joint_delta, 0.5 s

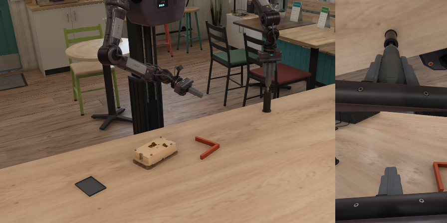R joints 15 31 -100 92 65 -19 -146, 376 -17 927, 88 33 -34, 35 -94 0, 0. L joints 86 51 -118 79 -59 3 -96, 504 350 971, 0 -1 -100, -58 -81 0, 31. Torso joints 925. Base. Camera 1694 -1274 1662, -71 57 -41, 64 77 -5

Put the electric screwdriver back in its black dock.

R501499499498501501502501 L466471477459550506499469 T502 B500500500
